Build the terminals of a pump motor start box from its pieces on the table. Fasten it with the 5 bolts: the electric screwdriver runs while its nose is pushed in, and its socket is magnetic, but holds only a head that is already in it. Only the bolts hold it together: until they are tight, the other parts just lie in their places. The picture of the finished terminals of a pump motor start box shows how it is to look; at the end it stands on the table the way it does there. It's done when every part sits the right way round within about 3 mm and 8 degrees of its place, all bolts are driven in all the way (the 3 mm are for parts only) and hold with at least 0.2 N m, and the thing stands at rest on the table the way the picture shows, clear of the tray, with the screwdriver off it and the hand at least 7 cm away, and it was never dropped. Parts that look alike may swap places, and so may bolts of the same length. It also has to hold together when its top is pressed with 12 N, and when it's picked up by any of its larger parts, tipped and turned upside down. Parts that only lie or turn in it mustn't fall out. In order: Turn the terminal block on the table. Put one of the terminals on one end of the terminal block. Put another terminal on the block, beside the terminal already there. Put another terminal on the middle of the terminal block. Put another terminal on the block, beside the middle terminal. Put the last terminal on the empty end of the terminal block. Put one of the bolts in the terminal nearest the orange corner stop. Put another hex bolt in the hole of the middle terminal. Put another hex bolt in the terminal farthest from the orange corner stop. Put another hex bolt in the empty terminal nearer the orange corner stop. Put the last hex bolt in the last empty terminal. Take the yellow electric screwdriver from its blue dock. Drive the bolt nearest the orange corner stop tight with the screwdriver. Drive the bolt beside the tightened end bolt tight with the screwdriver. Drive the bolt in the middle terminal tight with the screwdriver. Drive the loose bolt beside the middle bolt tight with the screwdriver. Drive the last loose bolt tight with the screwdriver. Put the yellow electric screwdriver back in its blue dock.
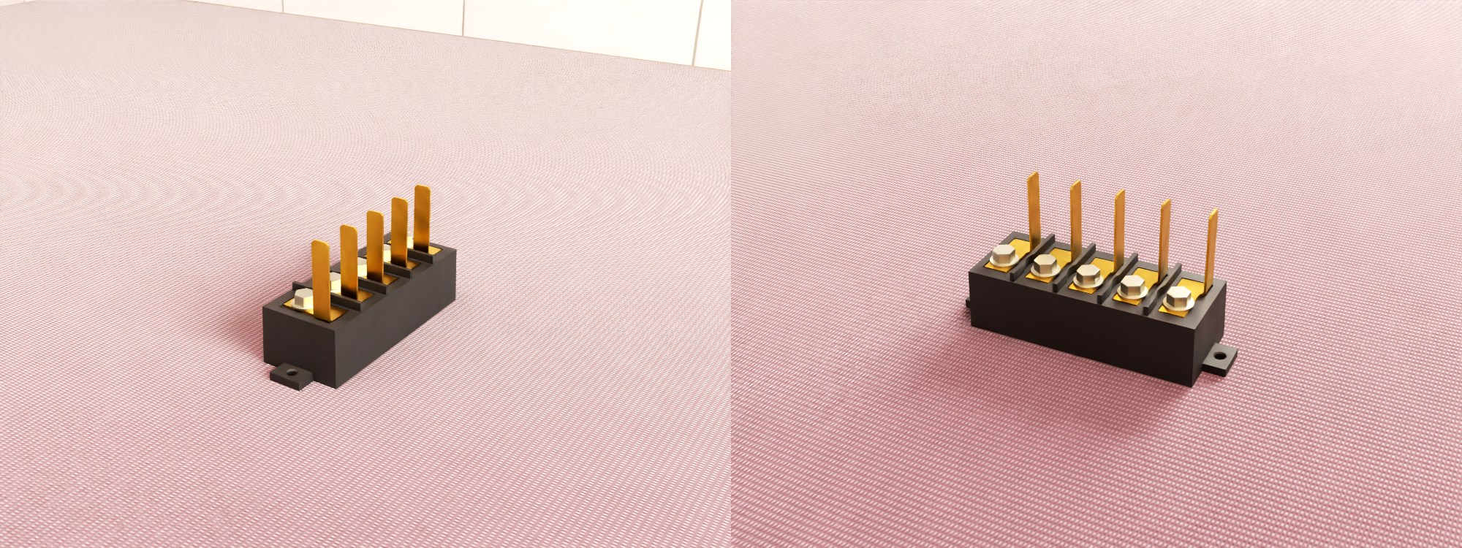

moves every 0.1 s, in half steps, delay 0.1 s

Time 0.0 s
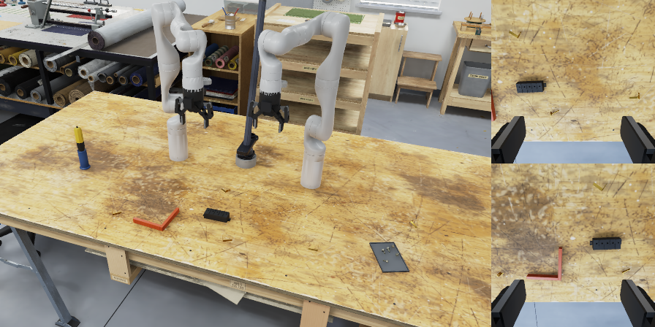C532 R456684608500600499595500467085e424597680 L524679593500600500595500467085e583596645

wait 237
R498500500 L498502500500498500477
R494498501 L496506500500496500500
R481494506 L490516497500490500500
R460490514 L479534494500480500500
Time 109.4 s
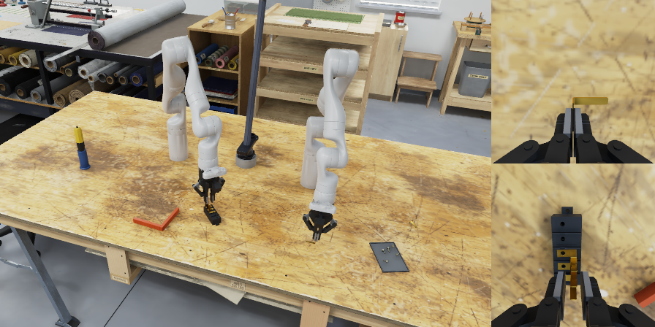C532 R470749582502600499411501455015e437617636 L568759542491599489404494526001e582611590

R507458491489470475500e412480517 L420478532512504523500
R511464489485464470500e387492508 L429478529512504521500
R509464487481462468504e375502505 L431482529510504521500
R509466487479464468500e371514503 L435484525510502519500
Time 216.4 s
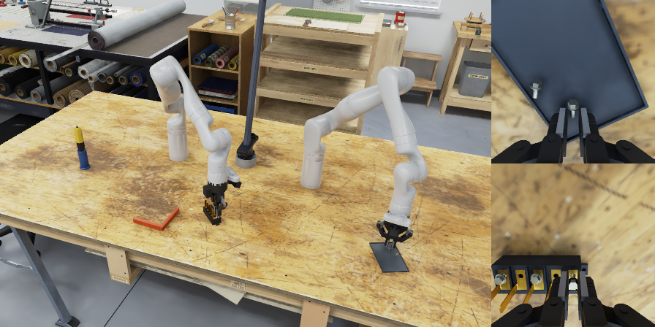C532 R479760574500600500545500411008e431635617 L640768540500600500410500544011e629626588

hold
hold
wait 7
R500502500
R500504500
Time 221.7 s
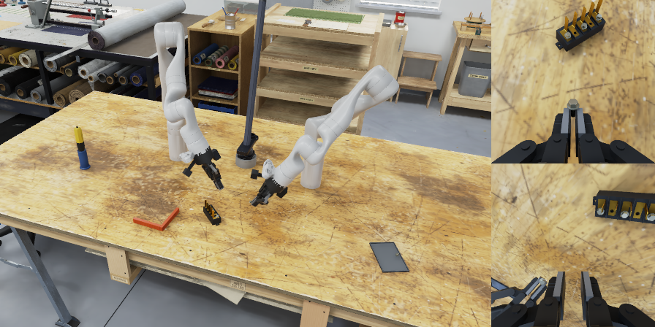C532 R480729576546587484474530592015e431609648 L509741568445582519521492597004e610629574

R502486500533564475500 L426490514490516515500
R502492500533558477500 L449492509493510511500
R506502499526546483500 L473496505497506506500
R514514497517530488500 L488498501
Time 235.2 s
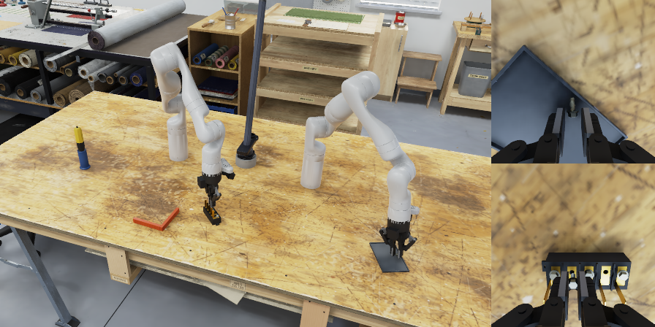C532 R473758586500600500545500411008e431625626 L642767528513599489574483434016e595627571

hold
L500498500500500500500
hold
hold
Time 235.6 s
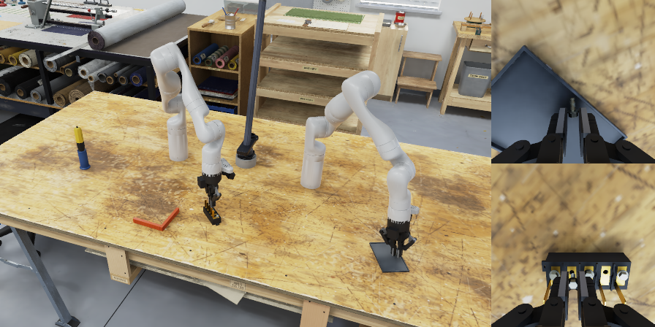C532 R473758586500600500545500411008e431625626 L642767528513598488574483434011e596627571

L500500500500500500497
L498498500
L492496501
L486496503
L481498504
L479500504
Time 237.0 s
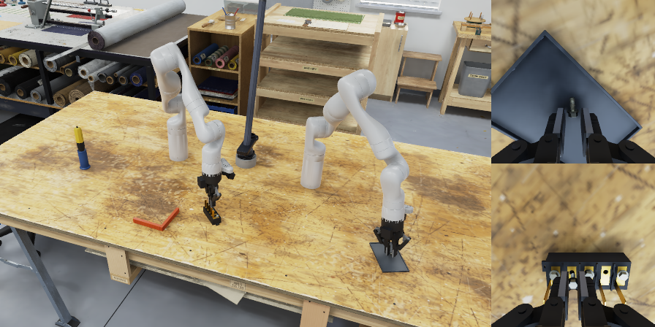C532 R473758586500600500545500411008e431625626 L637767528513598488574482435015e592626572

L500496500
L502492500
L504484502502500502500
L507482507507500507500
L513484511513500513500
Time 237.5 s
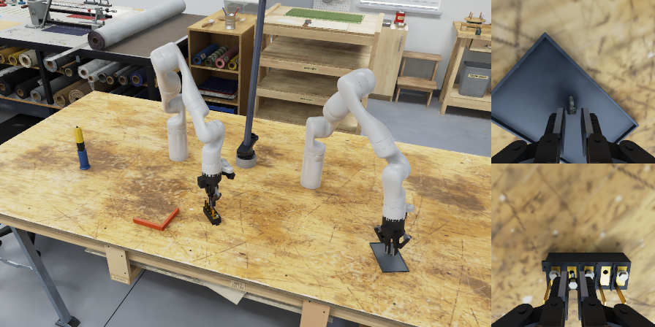C532 R473758586500600500545500411008e431625626 L637765529511599490574485434015e593625573

L518490516516500518496
L516496516512500515500
L509500509509500511500
L502500504
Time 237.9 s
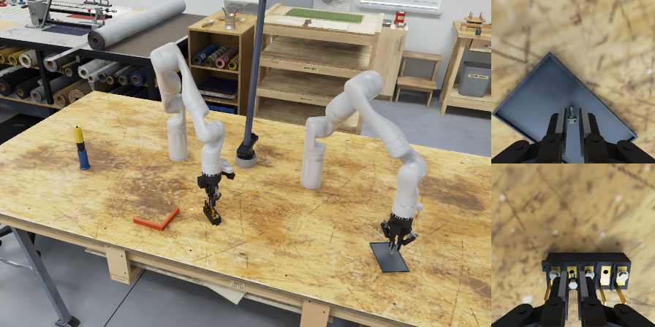C532 R473758586500600500545500411008e431625626 L640763532501600499575499433011e599628571

hold
L502500500
hold
hold
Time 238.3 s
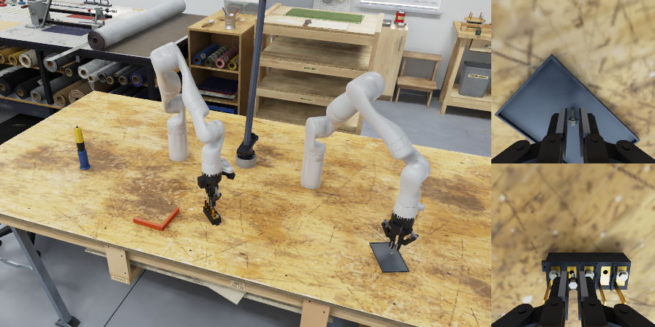C532 R473758586500600500545500411008e431625626 L641763532500600500575500433011e599628571

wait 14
R500502500 L500502500
L500506498500498500500
R500504502 L498512498
R500506502 L498518498500498500500
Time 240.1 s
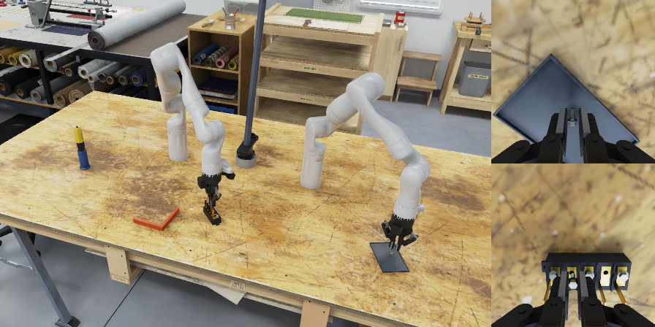C532 R473758586500600500545500411008e431625626 L641764532500600500575500434011e600629570

R500508502 L498518500
R500506500500500500506 L500516502500498500500
R500504500 L502510500
hold
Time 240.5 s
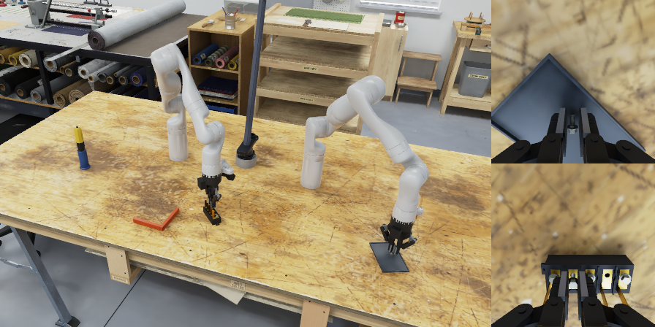C532 R473760586500600500545500411008e431626626 L640768532500600500576500435011e600631569

L500502500
L500500500500500500489
hold
hold
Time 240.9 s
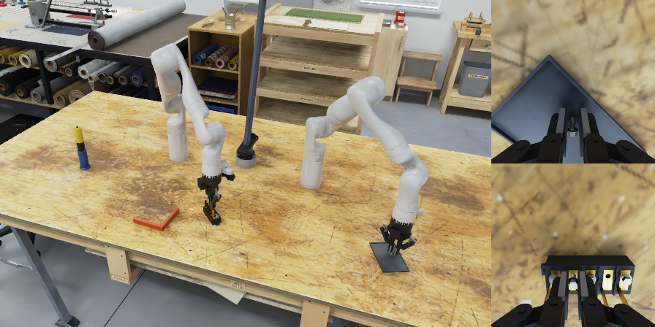C532 R473760587500600500545500411008e431626625 L640768532500600500576500435004e600631569

hold
hold
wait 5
R500500500500500500515
R500500500500500500505
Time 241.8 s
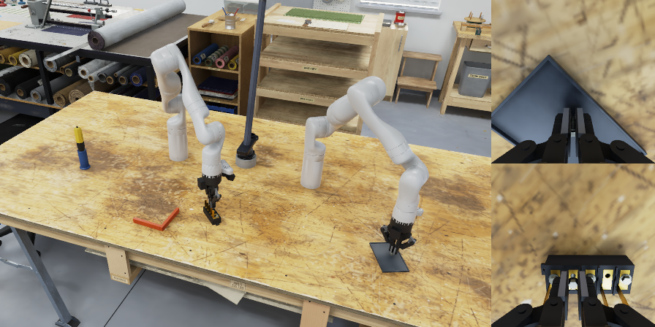C532 R473760586500600500545500411008e431626626 L640768532500600500576500435004e600631569

hold
hold
hold
R500498500 L500496500
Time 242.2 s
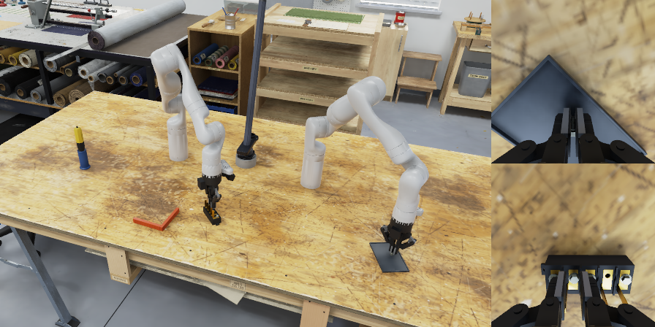C532 R473760586500600500545500411013e431626626 L640768532500600500576500435004e600631569

R500494500 L500490500
R500482500 L500478500
R500470500 L496470502500502502500
R500460500 L481462506502506504500
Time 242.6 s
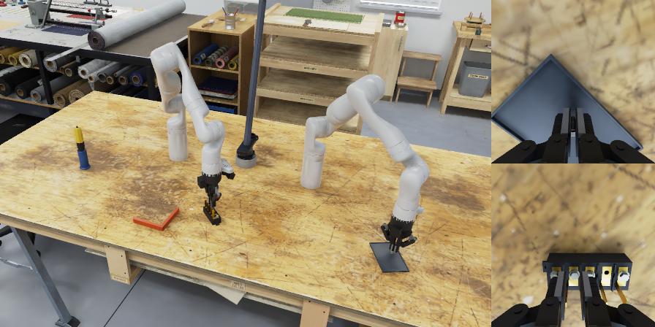C532 R473756587500600500545500411013e430624627 L640764532500600500576500435004e599629571

R500456498500504500500 L463464512501510506500
R500458496500516498500 L436470515503514508500
R502464496500530496500 L418478520503518510500
R502472496499550492500 L405482522503522512500
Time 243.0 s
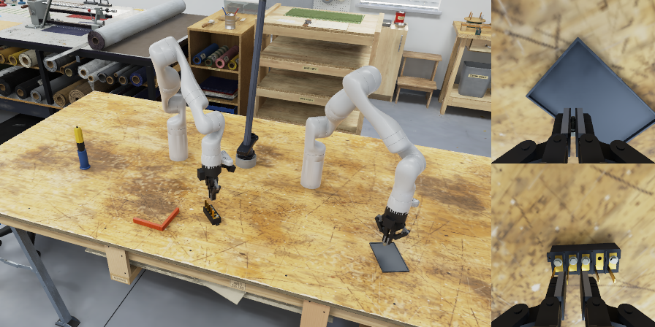C532 R473748586501600500534499406013e429620632 L628757535494600502569505427004e595623576

R502478496499564490505 L403486524503524512500e483474528
R503482494501572488500 L399486524503524514500
R505484492501574488500 L399488528503522514500
R505486492503574486496 L401488528503522514500
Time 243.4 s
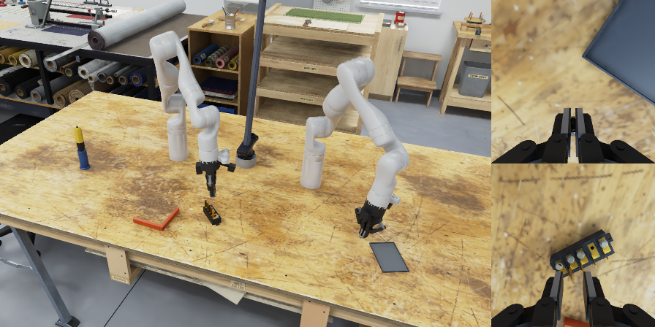C532 R474743585509600497484498401018e429616637 L607754541485599505554512417004e591617582

R505486494505574486500 L405490528501522514500
R505484492505576486500 L405488528500522516500
R509484495508576485500 L401486528500522516500
R507486495510576483500 L397486527498522516500
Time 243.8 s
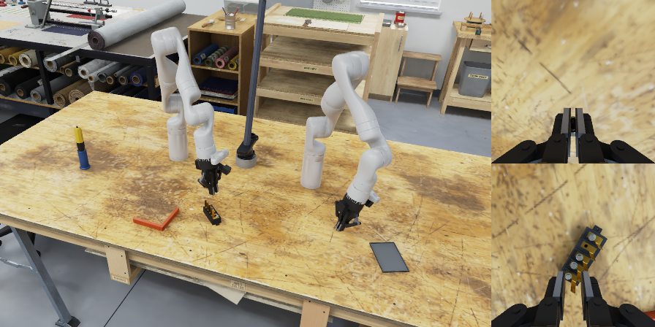C532 R475740583517598494434507425015e430613641 L586752547476597509539518409004e587614586

R505486492512576483500 L399486526498522516500
R505486492512576483500 L401488526498522516500
R507484495514576481500 L401488522496522516500
R507484493516576482500 L401490524496522516500
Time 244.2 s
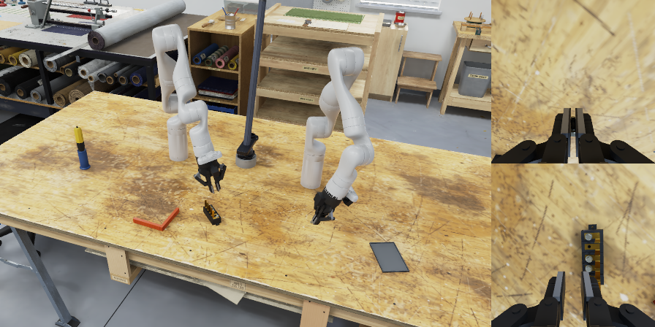C532 R476737582526596491406523474015e430611645 L565749552467594512521519404004e584611590

R505486492518576482500 L403488524496522518500
R505484492520574480500 L403488528496522518500
R505484492522572478500 L401486528494520517500e497496508
R505484492522572478500 L396486529494520517500
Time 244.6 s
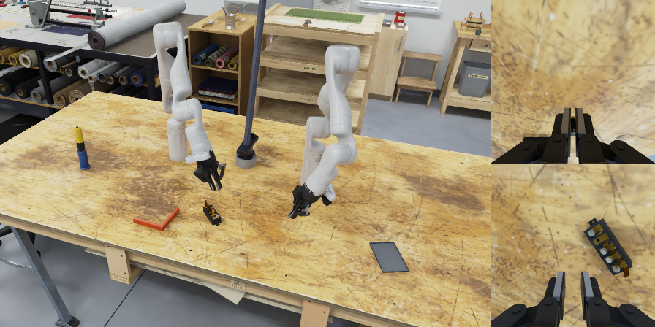C532 R477734580534593489412536531015e430609647 L544747558458590515503518402004e582611591

R505484494524572478500 L399486528494520517500
R505484494526572479500 L399486526492520517500
R505484492528570479500e509496509 L401486528492520517500
R507484493529570477500 L401486526492520517500
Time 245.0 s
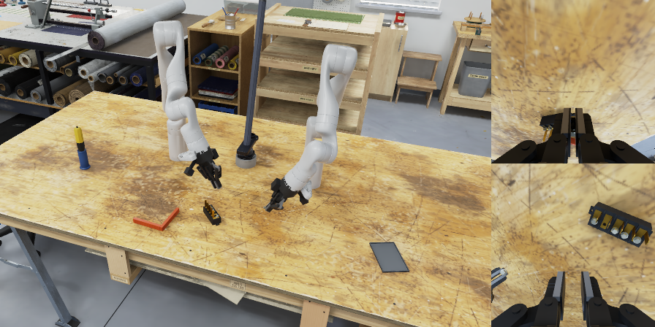C532 R478730579542590486448537577015e431608649 L522744564450585517486512402004e579611591

R505484492531570477500 L399484524492518519500
R503486492533566477500 L403484522492518517500
R507486495533564475500 L411484523492516517500
R507490495531560477500 L428488517495512514500
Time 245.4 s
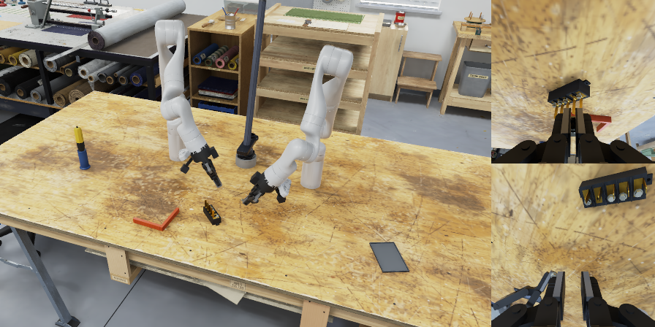C532 R479727577550585483498521598015e432608650 L502741569443580520472504404004e575612588

R509494495530556479500 L448490513495508512500
R513506491524542482500 L471494505
R521520492515526488500 L490498503500502504500
R521530492509512495500
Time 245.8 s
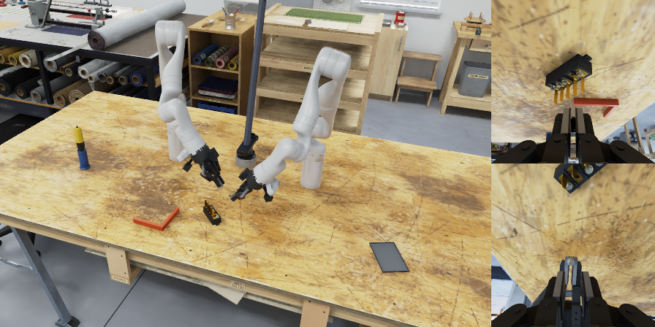C532 R482729576554582481531501595015e432609648 L494739571440577521468500405004e574613587

R523528492502504498500 L500500500
R517524496
R510514497
R502506498
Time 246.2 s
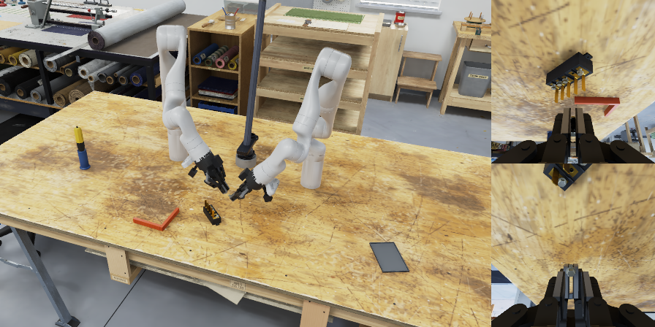C532 R485733575555582481533500595015e434611644 L494739571439577521467500405004e574614587

hold
R500500500
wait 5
R500502498
R502504496
R507510495
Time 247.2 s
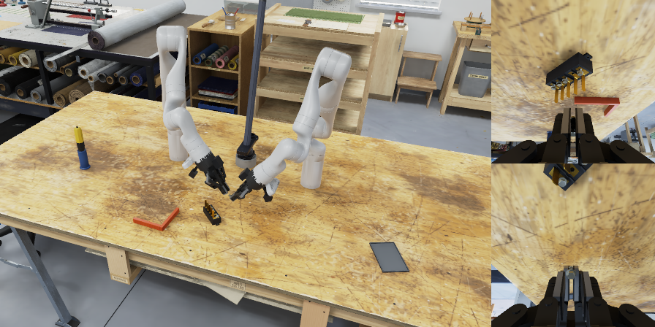C532 R486734574555582481533500595015e434612643 L494739571439577521467500405004e574614587

R509514495502500498500
R508512497
R504508496 L500500500498500500500
hold
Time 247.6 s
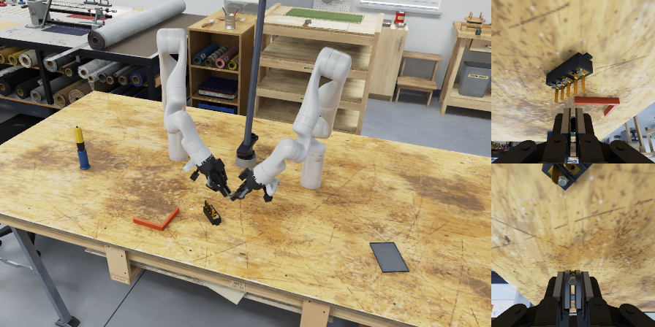C532 R487736573555581482533499595015e434613641 L494739571439577521467500405004e574614587

R502502500
R502500500500500500495
hold
hold
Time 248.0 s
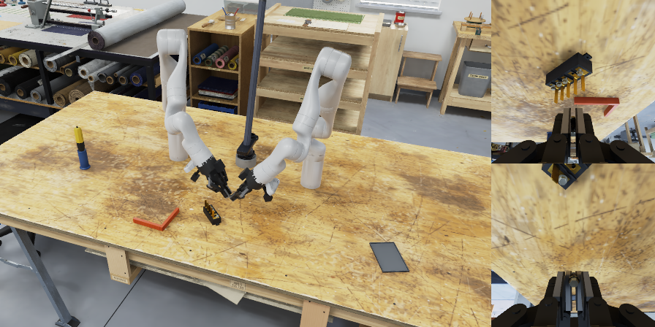C532 R488736573555581482533499595014e434614641 L494739571440577521467500405004e574613587

hold
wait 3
R500502500
R500504500500500500490
hold
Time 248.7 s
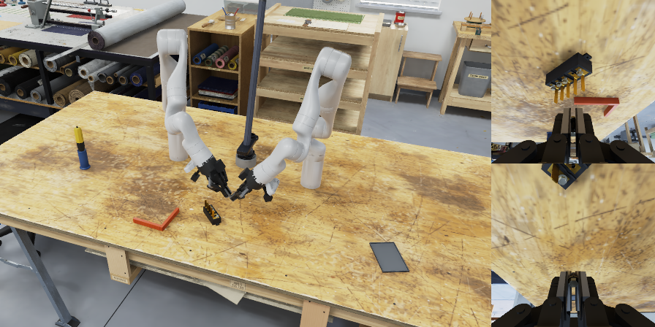C532 R488737573555581482533499595010e434614640 L494739571440577521467500405004e574613587

hold
hold
hold
hold
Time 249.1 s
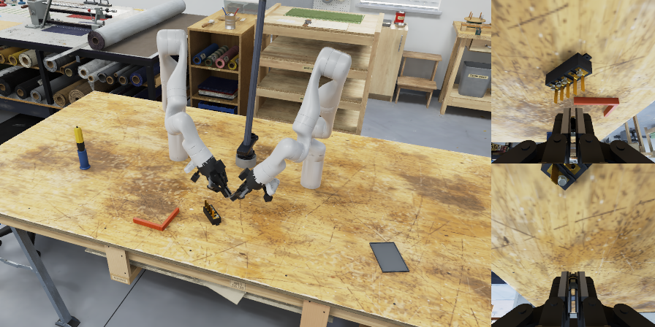C532 R488737573555581482533499595008e434614640 L494739571440577521467500405004e574613587

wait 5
L500500500500500500514
L500500500500500500505
hold
R502500500
hold
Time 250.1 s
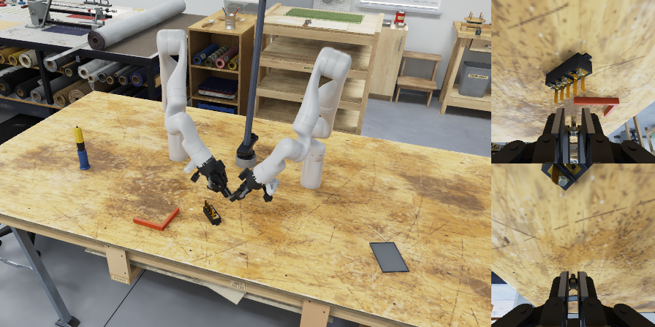C532 R488737573555581482533499595008e434614640 L494739571440577521467500405011e574613587

L502498498
L504494498
L510486497
R500500500498498502500 L519476496
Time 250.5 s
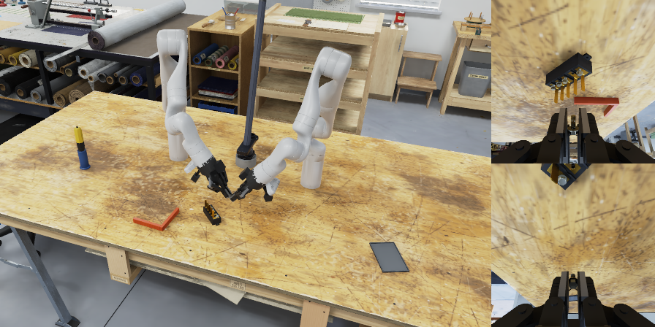C532 R488737573555581482533499595008e434614640 L495739571440577520468500405011e575613588

R500502500496492504500 L525468493500504500500
R500502500489482507500 L527466491496508502500
R496504502481468512500 L525476489489522505500
R494506503474454517500 L519488488481536508500e522508484
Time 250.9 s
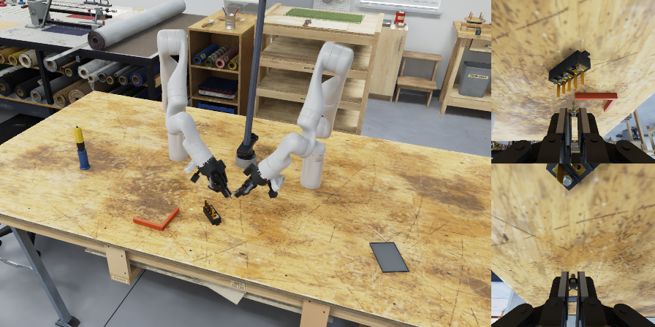C532 R488737573554582482523506597008e435614640 L500732570440577521463497407011e578610593

R492506501470444521500 L509502487477550512500e537526458
R494506501467440523500 L503510488472558515500e544538442
R494508503470438521500 L501516488470562517540e545544438
R494506503472440521500 L499516490470560521540
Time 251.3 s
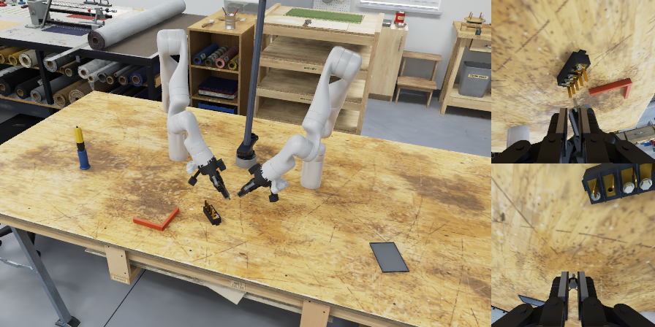C532 R486739574548586485480528594008e435614640 L502733567442576529433476429011e586616582

R490506501472440521500 L499518488472558521540
R496506504474438519500 L501518488471558523540
R494508503476440520500 L501516490471560525522
R494508503476440520500 L503516488473558525500
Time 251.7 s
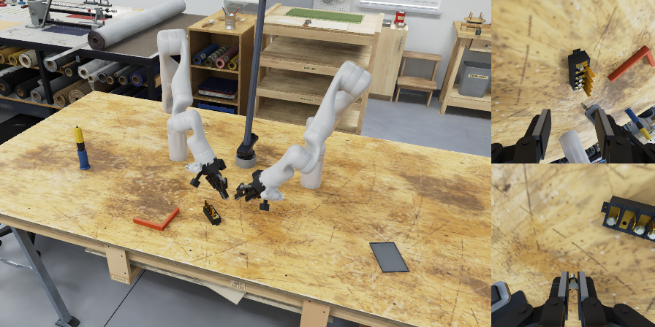C532 R485740574541590487437538568008e435614640 L502736564445574538417453471051e591626572

R496508504476438518500 L501516490473556527500
R494508503478436518500 L499516490475556530500
R492508503480436518500 L499516490475556530500
R490508503482438518500 L501516488475554532500
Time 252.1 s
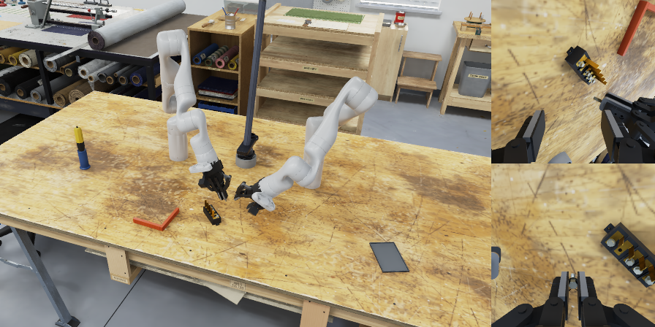C532 R484742575534593489410536524008e435615639 L502740562447571546426435517054e594637563

R492508503484438516500 L501516488477554532500e520562458
R494508503484438516500 L501516488476552534500
R494506503484438514500 L499516490476550534500
R496506502486438515500 L499516490478550536500
